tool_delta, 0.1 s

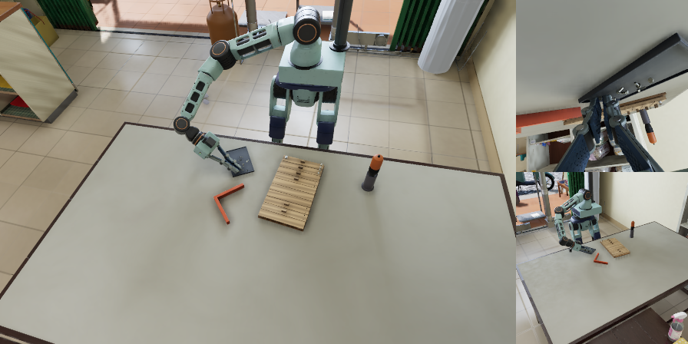R -174 1001 783, 74 54 -41, 48 0 88, 6. Base. Camera 1025, -6 80 60, 100 8 0

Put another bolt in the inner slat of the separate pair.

R494500496500500500494
